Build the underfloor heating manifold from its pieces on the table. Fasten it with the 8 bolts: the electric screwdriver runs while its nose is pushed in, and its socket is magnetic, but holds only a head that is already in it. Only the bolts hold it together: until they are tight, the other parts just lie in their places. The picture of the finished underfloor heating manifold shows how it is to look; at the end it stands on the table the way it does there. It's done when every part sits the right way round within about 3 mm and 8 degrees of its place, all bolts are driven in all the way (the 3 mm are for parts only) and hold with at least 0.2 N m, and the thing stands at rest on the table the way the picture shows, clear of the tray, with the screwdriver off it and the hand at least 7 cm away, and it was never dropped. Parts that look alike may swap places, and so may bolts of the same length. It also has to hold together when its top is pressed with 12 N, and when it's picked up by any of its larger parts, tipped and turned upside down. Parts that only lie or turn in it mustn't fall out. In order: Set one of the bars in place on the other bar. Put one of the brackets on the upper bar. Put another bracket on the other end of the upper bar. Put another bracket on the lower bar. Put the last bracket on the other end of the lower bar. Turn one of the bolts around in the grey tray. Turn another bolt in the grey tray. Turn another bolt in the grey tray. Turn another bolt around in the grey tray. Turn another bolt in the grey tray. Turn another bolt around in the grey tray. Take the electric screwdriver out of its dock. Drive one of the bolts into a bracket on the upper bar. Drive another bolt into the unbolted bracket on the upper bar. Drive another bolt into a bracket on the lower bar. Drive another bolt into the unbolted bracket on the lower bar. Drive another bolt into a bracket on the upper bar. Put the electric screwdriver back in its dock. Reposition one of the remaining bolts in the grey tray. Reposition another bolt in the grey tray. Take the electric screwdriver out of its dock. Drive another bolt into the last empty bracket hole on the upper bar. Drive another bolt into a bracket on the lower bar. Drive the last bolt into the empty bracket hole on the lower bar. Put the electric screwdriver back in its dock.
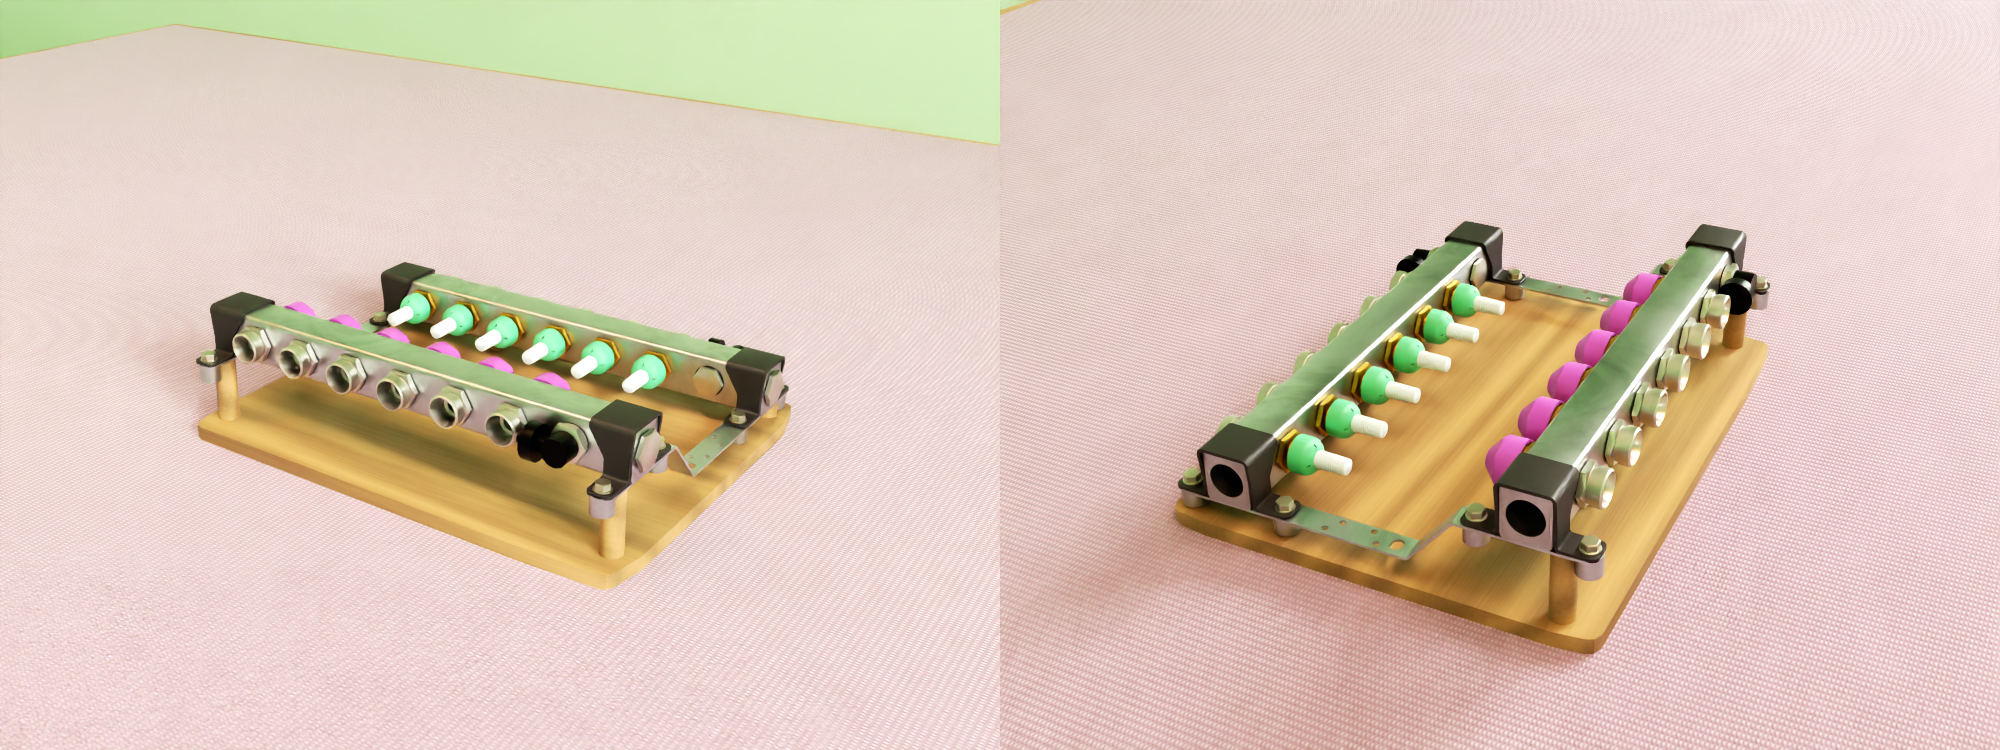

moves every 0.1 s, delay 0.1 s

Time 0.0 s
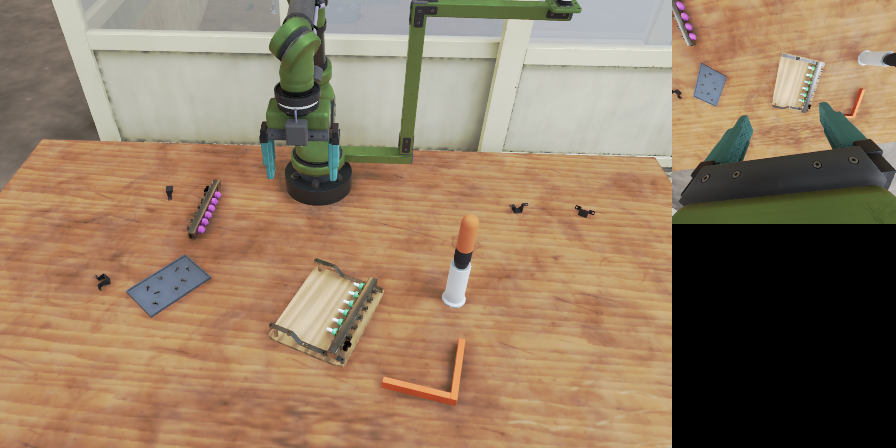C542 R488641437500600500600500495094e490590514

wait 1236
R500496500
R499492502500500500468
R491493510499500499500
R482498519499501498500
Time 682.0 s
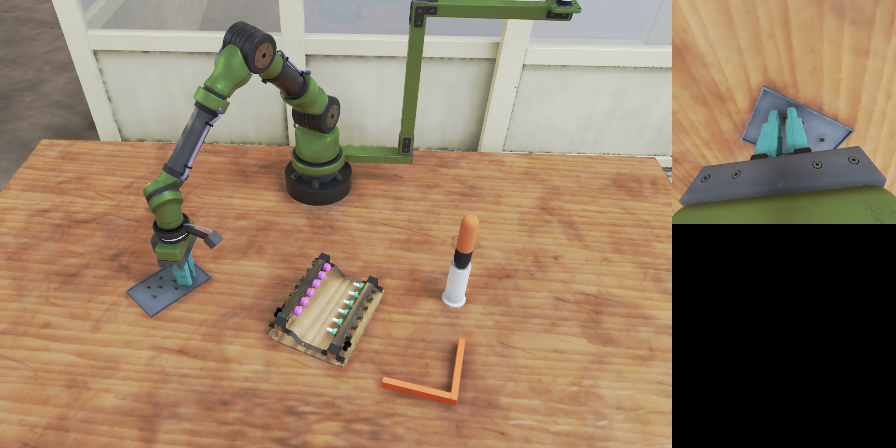C542 R423718447500600500488500401012e463608486

R501503500
hold
R500501500
hold
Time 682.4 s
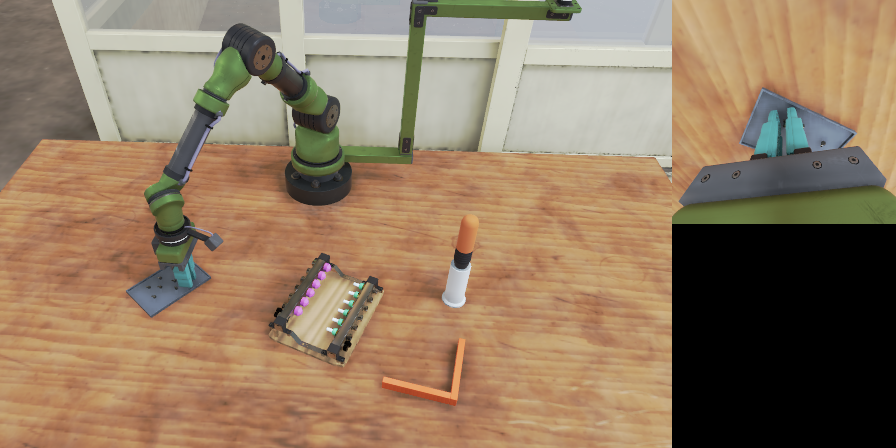C542 R423719447500600500488500401012e463608486

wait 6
R500500500500500500488
hold
hold
hold
hold
hold
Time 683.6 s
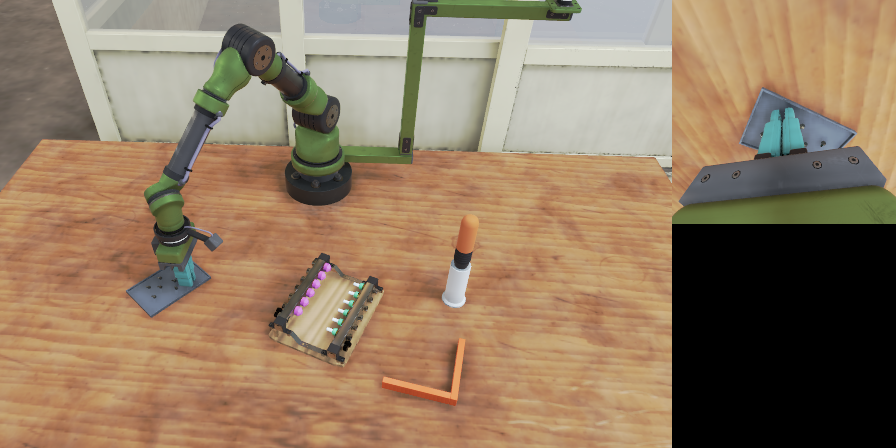C542 R423719447500600500488500401006e463608486

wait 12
R500496500
R500490500500499500500
R499485501500489500500
R497484502500477500500
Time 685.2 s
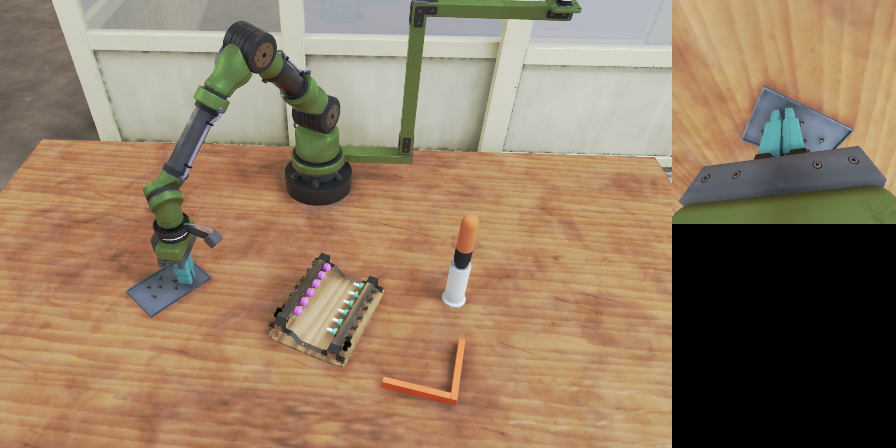C542 R423716447500600500494500400006e464606488

R495487503500466500500
R494490504500459500500
R494494504500456500500
R494496503500456500500
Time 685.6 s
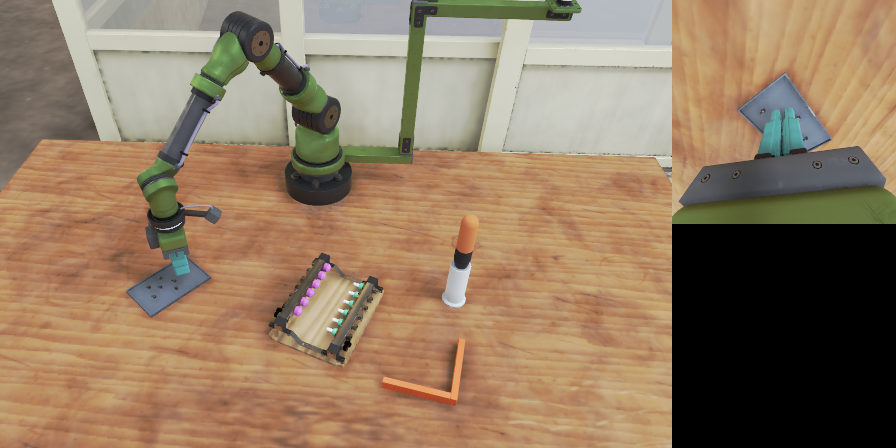C542 R420711448500600500556500417006e461604493

R494497504500456500500
R494497504500456500500e488499512
R495499504500455500500
R494501504500455500500
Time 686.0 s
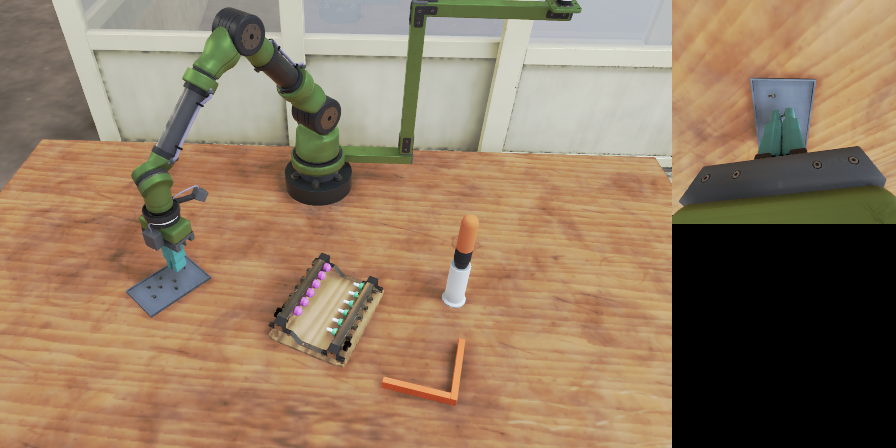C542 R418710450500600500595500469006e456604498

R495502504500455500500
R494502504500456500500
R495503504500456500500
R495504504500455500500
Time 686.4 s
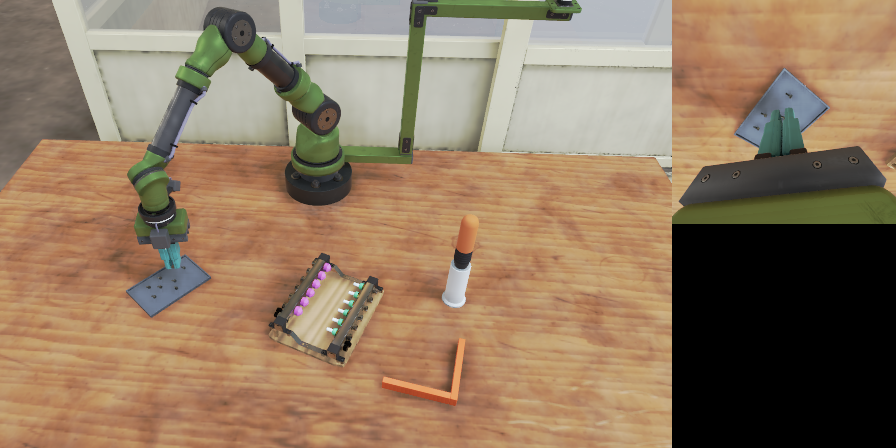C542 R415711452500600500594500533006e452605501

R495506503500457500500e494503501
R494508503500459500500e497504496
R495511502500466500500
R496514502500475500500
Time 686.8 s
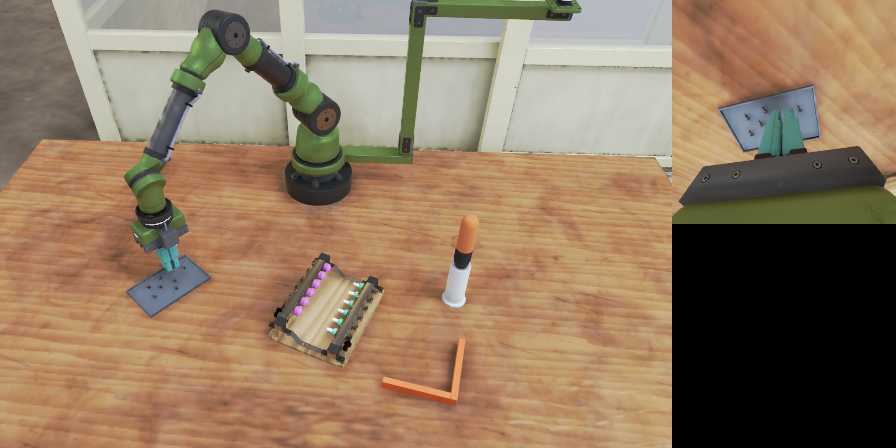C542 R413715453500600500566500575006e449607501

R498513501500486500500e496505494
R500510500
R500506500
R500503501
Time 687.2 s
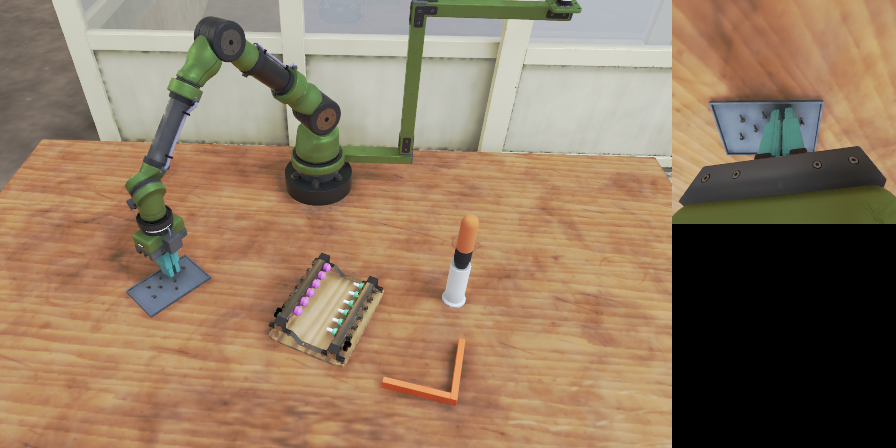C542 R413719453500600500556500583006e448609499

hold
R500501499500500500514
R500501499500500500506
hold
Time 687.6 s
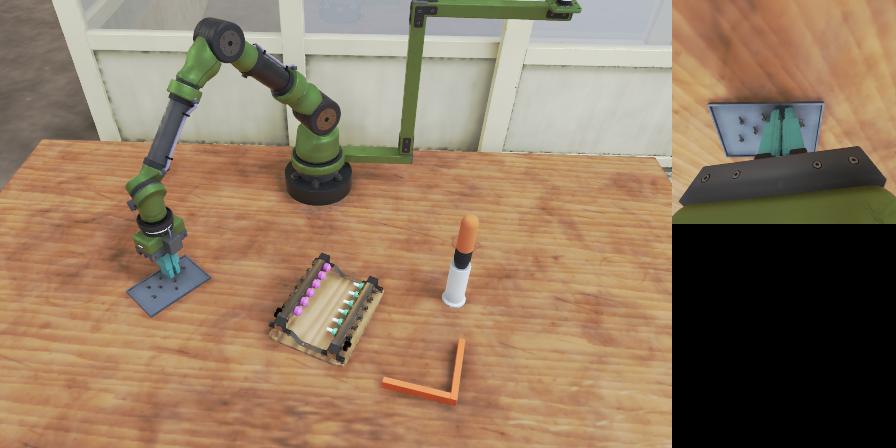C542 R413719453500600500556500583006e448609499

hold
hold
hold
hold
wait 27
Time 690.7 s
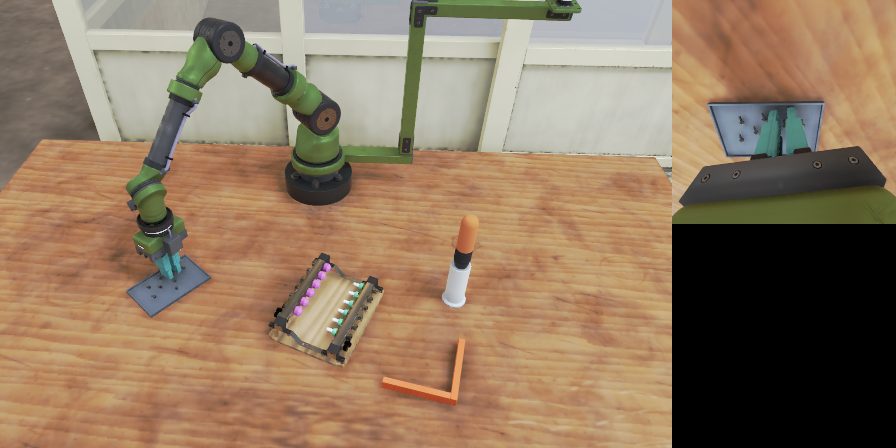C542 R413719453500600500556500583012e448609499

hold
hold
hold
hold
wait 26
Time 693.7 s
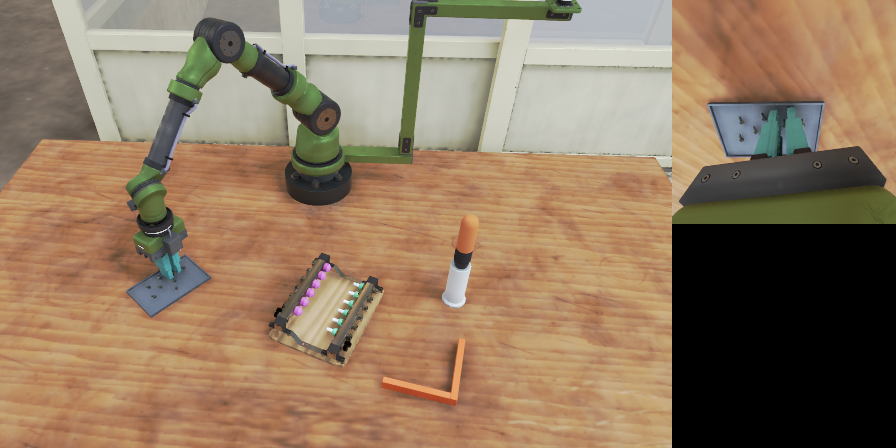C542 R413719453500600500556500583012e448609499

hold
hold
hold
hold
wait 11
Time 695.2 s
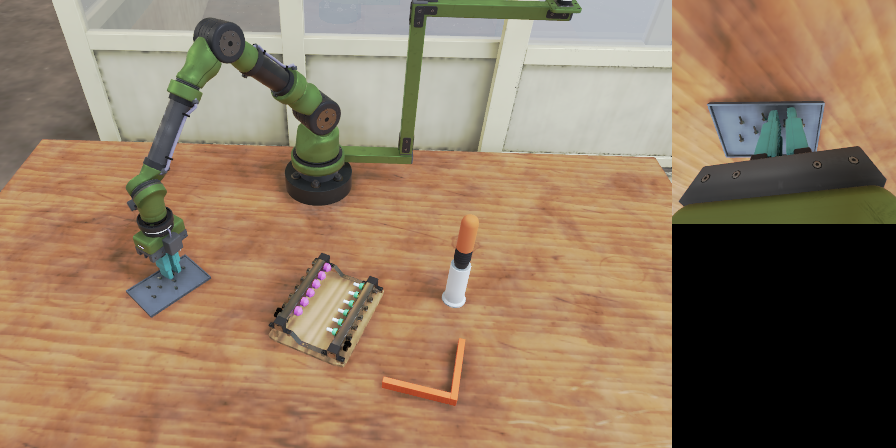C542 R413719453500600500556500583012e448609499

hold
hold
hold
hold
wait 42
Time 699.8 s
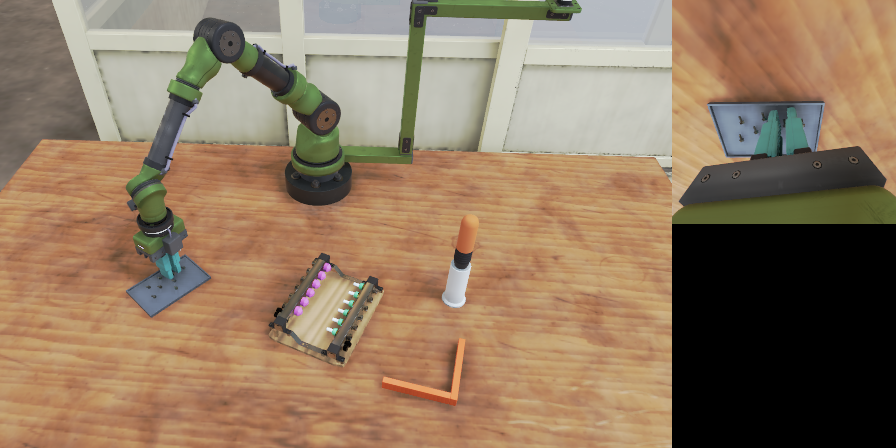C542 R413719453500600500556500583012e448609499

hold
hold
hold
hold
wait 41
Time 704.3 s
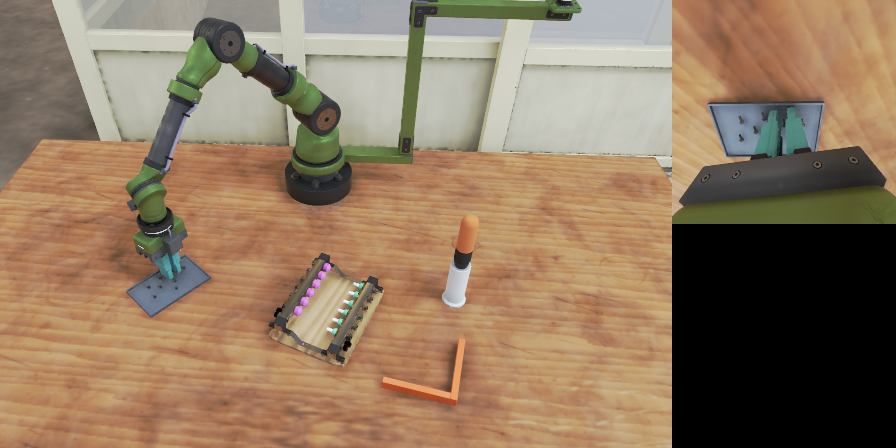C542 R413719453500600500556500583012e448609499

hold
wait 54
R500500500
R500496500
R501491499
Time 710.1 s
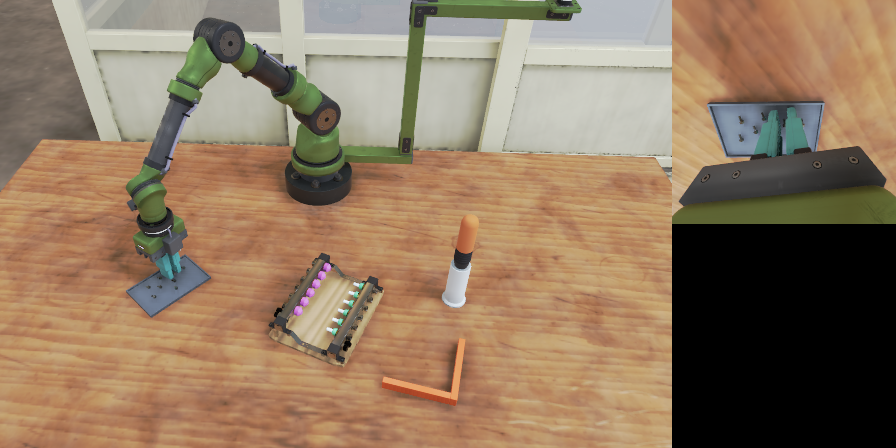C542 R413718453500600500556500583012e448609499

R507481498500499500500
R515472497500497500540
R527468494500496500540
R536469490500495500540
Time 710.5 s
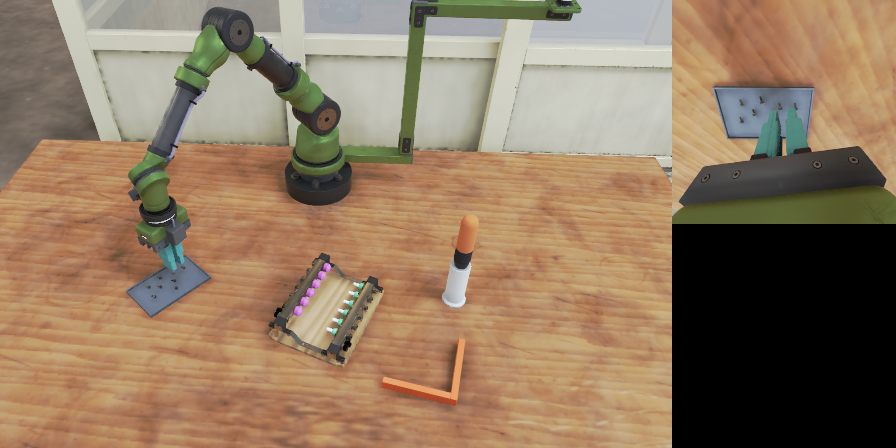C542 R419708452500600500553500585017e455603502

R542470489500494500538
R544471490500493500500
R547474490500493500500
R548477490500494500500
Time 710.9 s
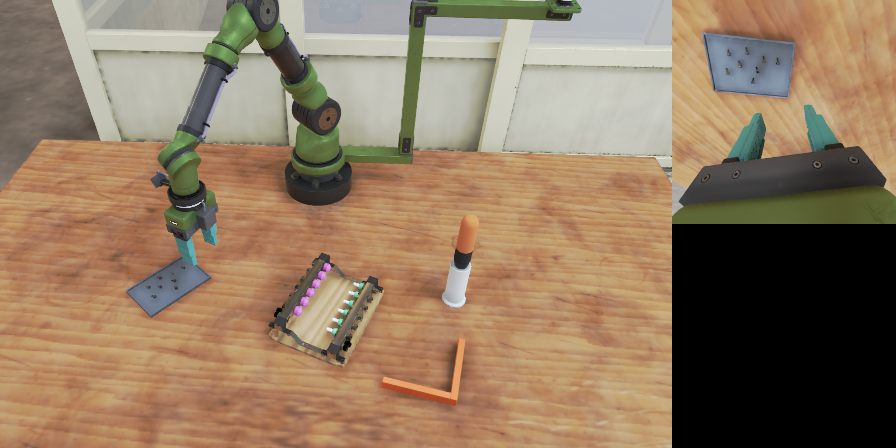C542 R438696447499600499545501589055e467596506

R549478489500493500500
R549479487501493499500
R549478487501493499500
R550476488500493500500
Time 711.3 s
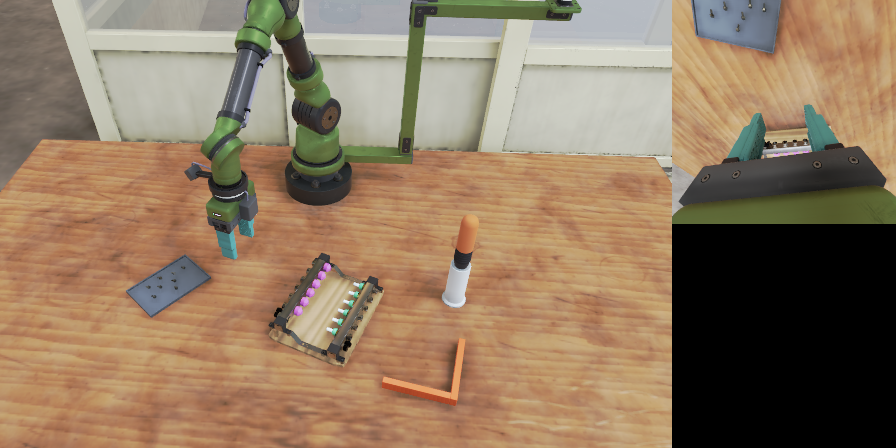C542 R459686442500600500536500593055e476593509

R550478490500493500500
R549481490500494499500
R550481491500494499500
R552481493500493500500
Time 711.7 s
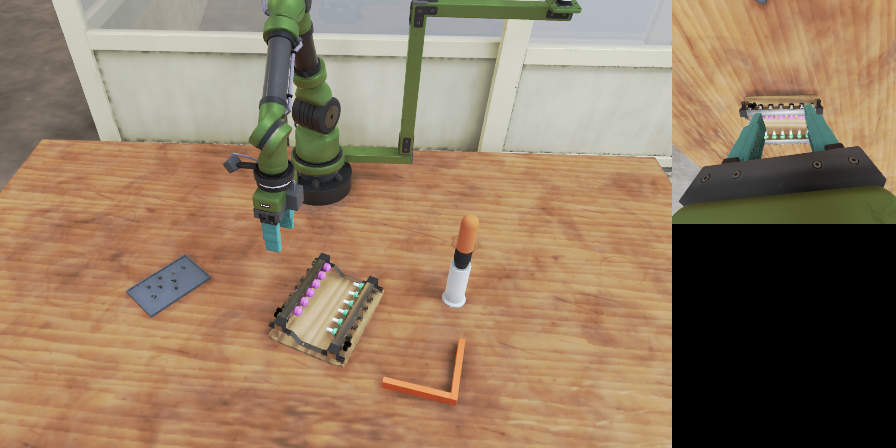C542 R484676437500600500525500597055e482591510

R552481493500493500500
R551482492500493500500
R552484492500493499500
R553485494500493499500
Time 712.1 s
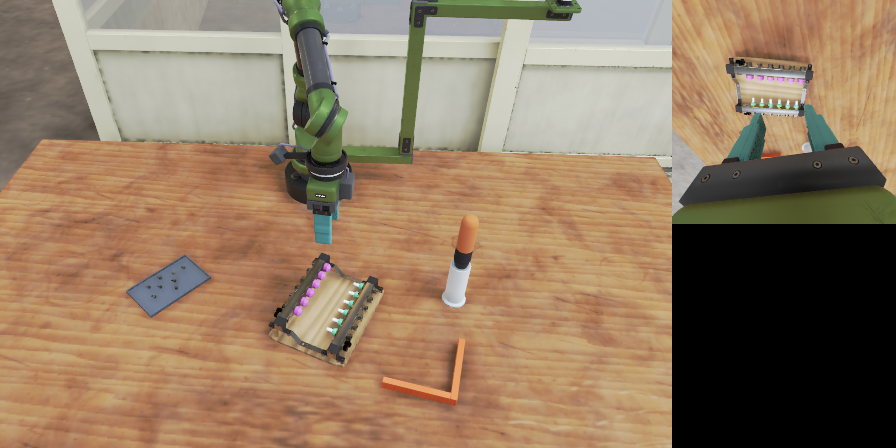C542 R503670435500600500516500599055e486592508

R552485495500493500500
R552486496500493500500
R551486497500493499500
R551485499500493499500
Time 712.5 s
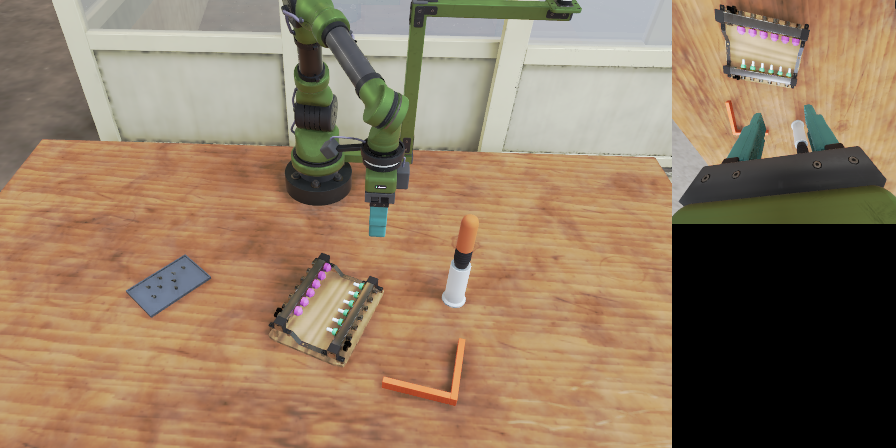C542 R528662433500600500504500600055e490594501

R552487500500493500500
R555491502500492500500
R556494503499492500500
R555497504499493499500
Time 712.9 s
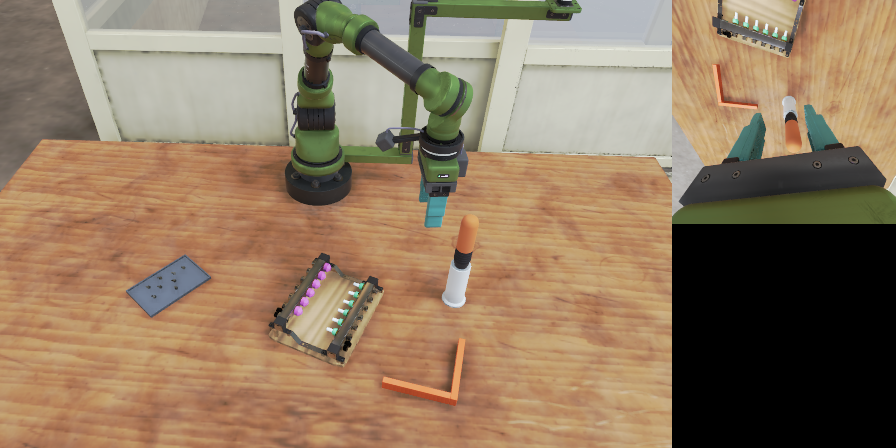C542 R552659434499600500493500600055e498599492

R544511503500495499500
R528528501500496500500
R513535500
R504532501
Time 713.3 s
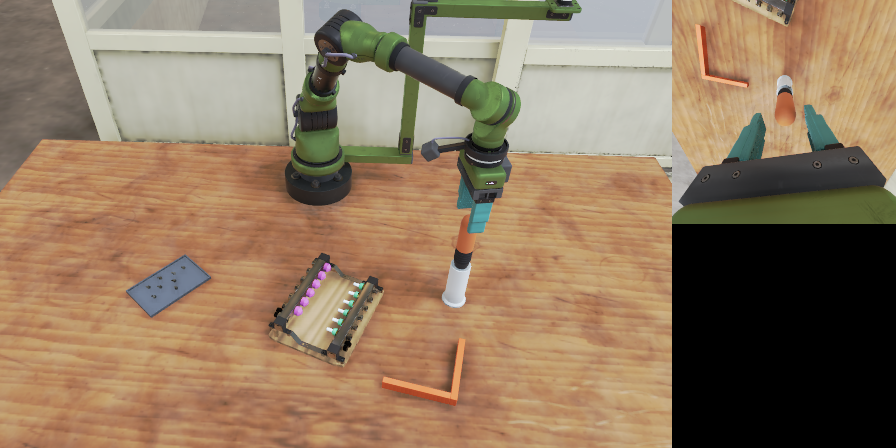C542 R563668435499600500488500599055e505604486

R501523501500500499500
R500516500e496503494
R500509500
hold
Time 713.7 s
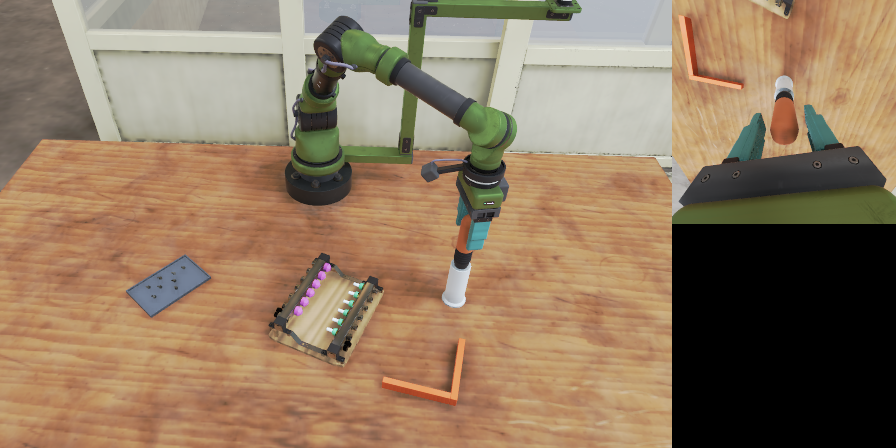C542 R563676435500600500488500599055e504605484

hold
hold
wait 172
R500502500
R499504500
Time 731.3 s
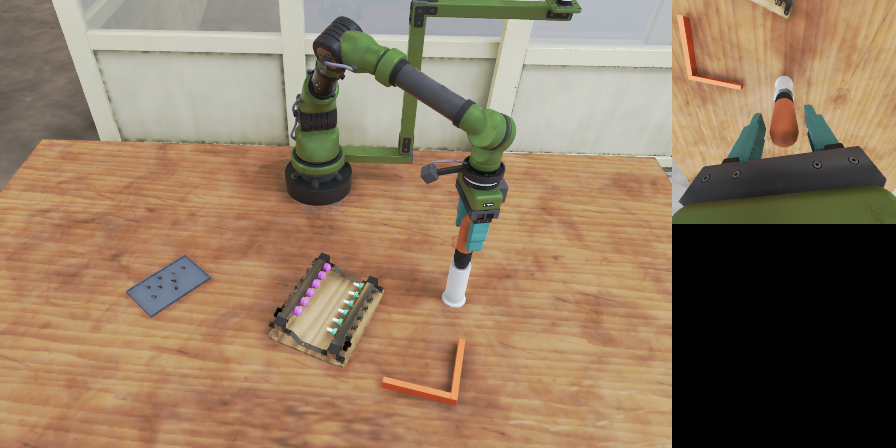C542 R563676435500600500488500599055e504605484

R499508500
R499511500
R499511500
R499508500
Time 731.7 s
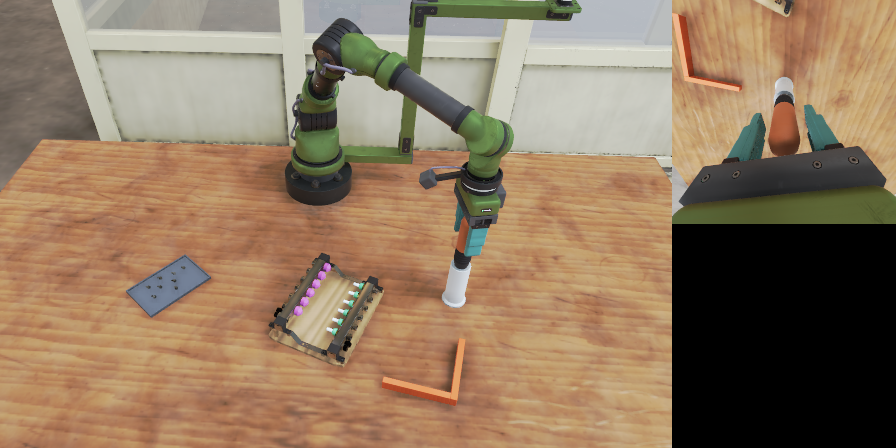C542 R562680435500600500488500599055e504606483

R500505500
hold
hold
R500500500500500500460
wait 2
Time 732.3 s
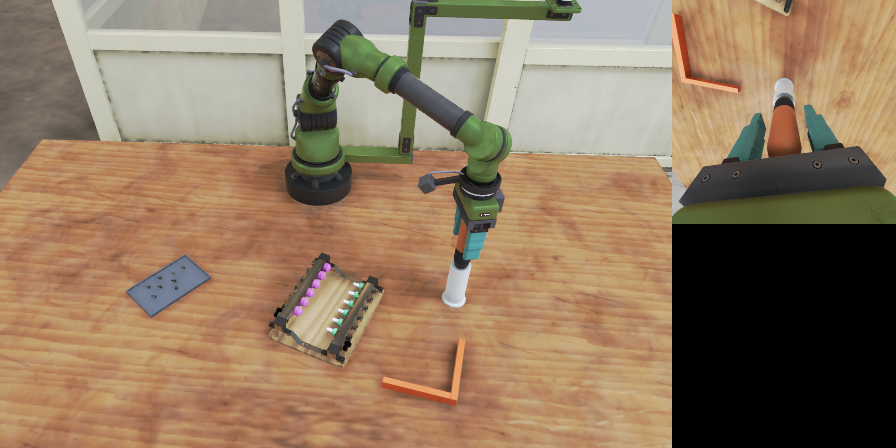C542 R562681435500600500488500599055e504606483

hold
hold
hold
hold
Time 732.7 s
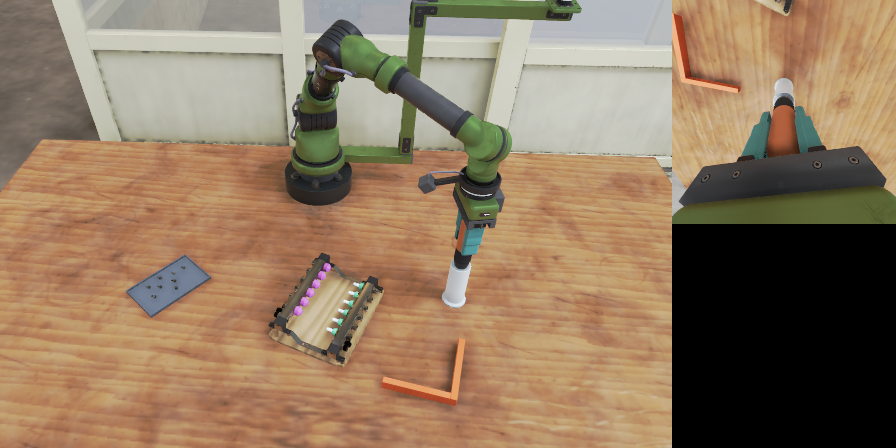C542 R562681435500600500488500599032e504606483

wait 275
R500499500
R500494500
R500486500
R500473500
R499461500
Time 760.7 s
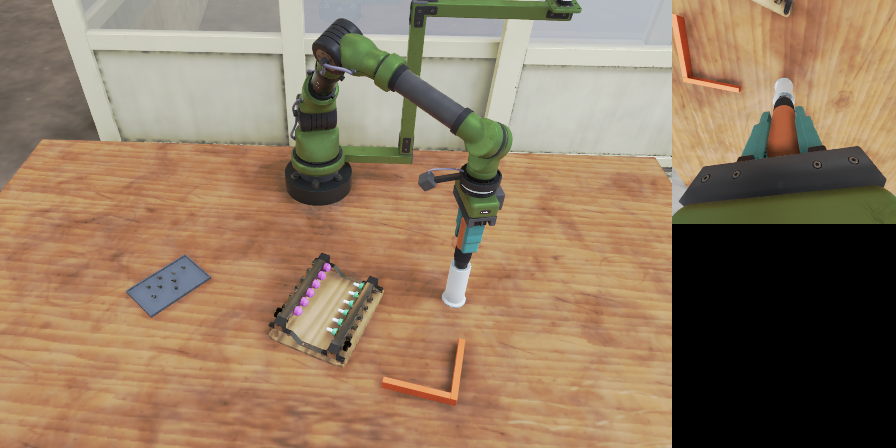C542 R562677435500600500488500599032e504605484

R498452500
R496449499499500501500
R487452497496499503500
R475462494492499507500
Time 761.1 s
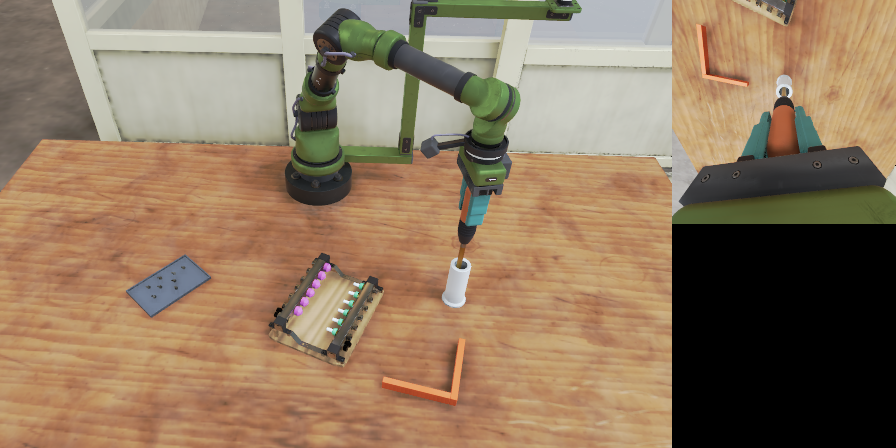C542 R561657435499600499488501599032e504601489

R458480490488500513500
R450496489486499516500
R445504487487499519500
R446507487489499520500
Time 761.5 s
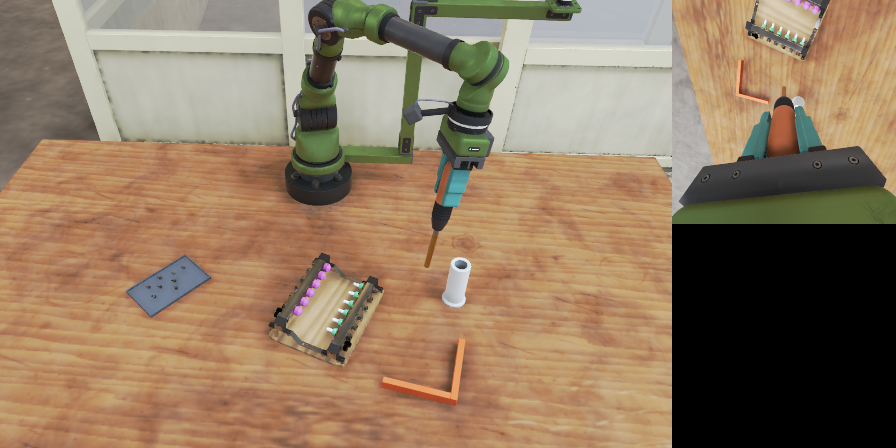C542 R543651431481596481485516598032e500596499

R446508488490499521500
R446509489492500522500
R446511490494501523500
R446514490496501524500
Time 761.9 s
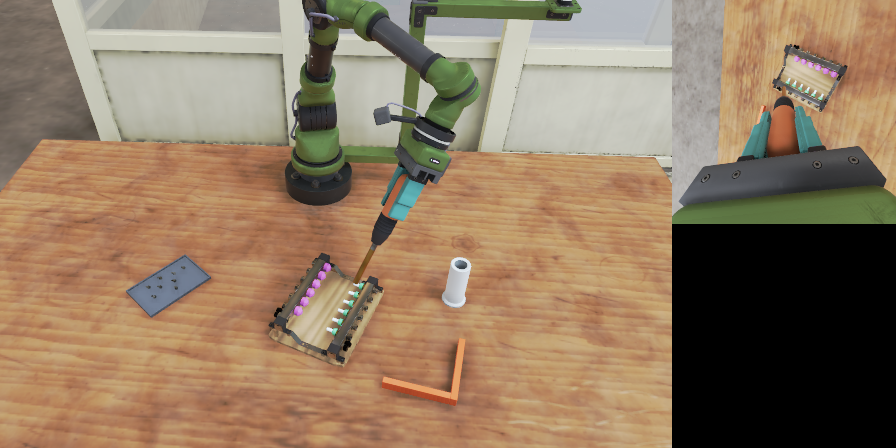C542 R517655425449580468478523595032e498594503

R446515490498502524500
R447516490500503524500e499507482
R449517490502504524500
R451520491503504523500
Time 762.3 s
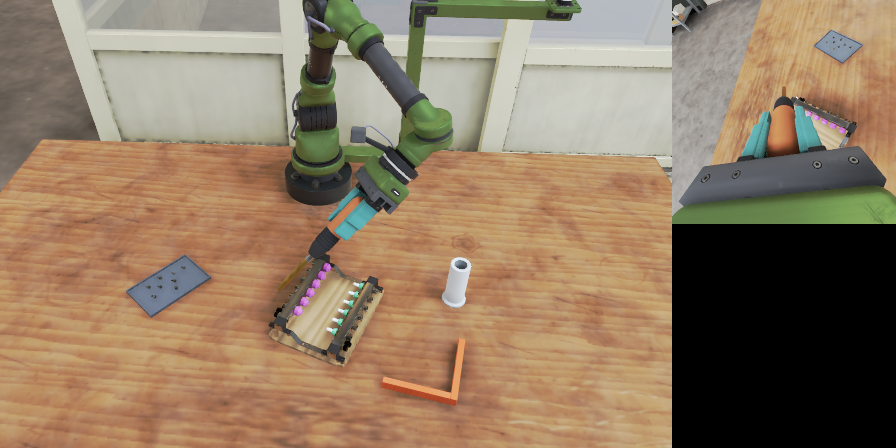C542 R496661422426560470474517595032e498597496

R456521493504504522500
R461521495504505519500
R471522497504504514500
R481521499503503510500
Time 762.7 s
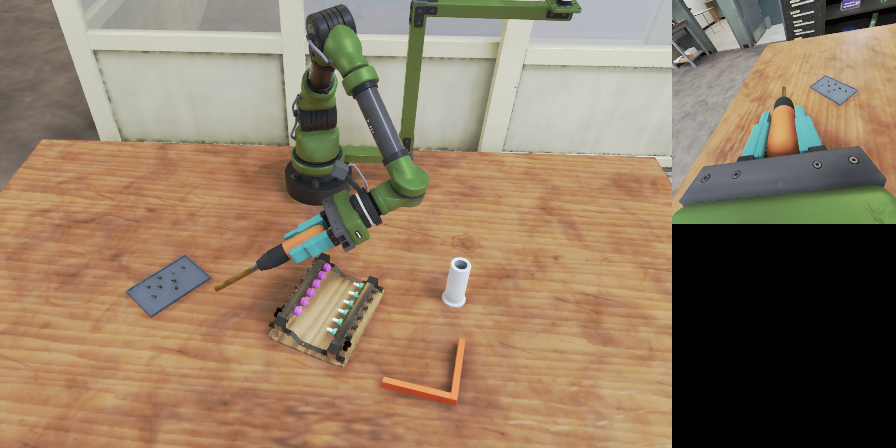C542 R477671419409535479478503598032e501603485

R491515500
R497509499501500502500
R499504499
R500501500500500501500
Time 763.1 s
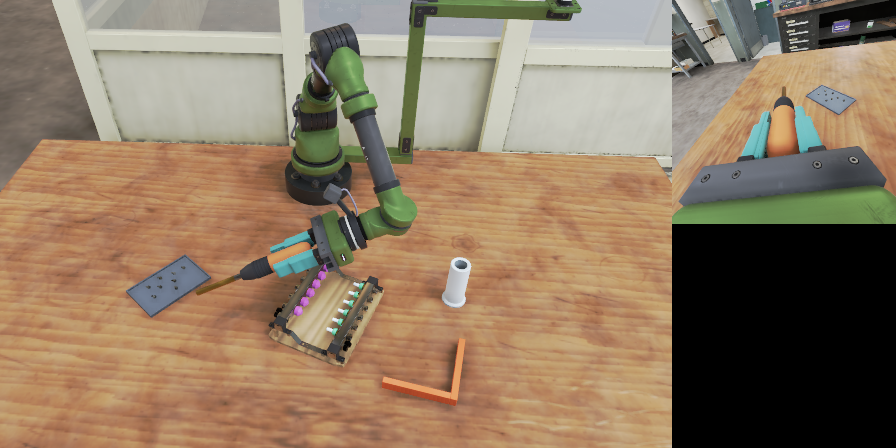C542 R474676418407531480479500598032e502606481

hold
hold
hold
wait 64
R499497500500501500500
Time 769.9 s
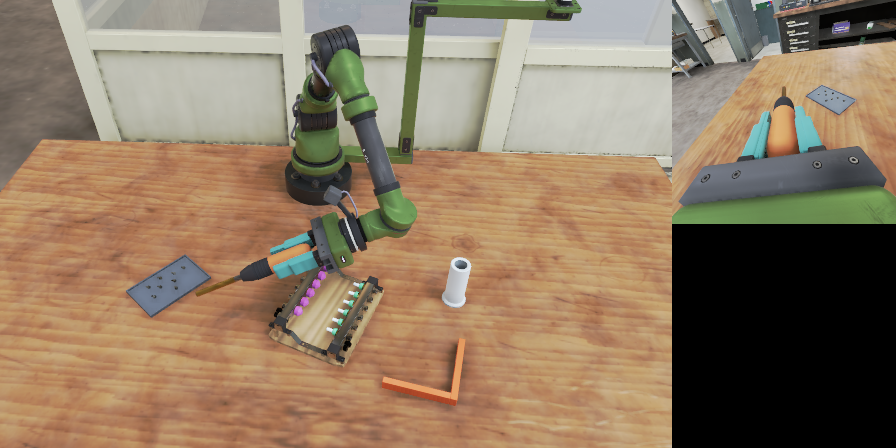C542 R475676418407531481479500598032e502606481

R496493501500503500500
R486496504499508498500
R472506508499516496500
R462517513500523495500
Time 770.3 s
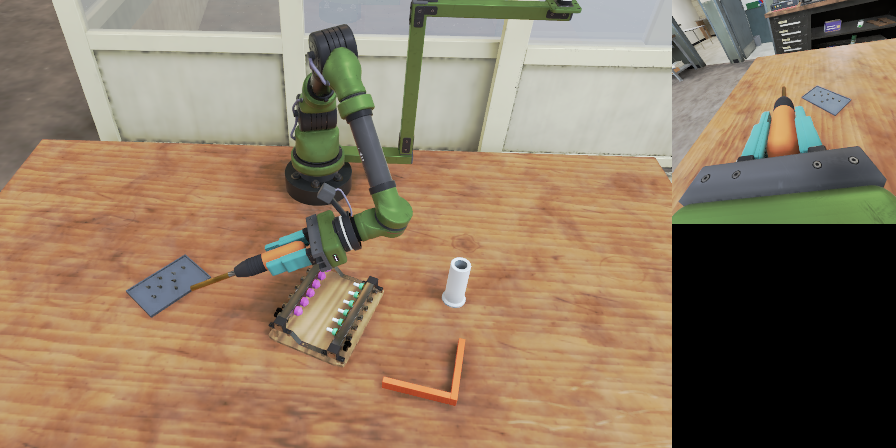C542 R468676420406534492492501600032e499607480

R458525516500526496500e480518478
R460530516499526497500
R464534514499524498500
R472534510500520498500
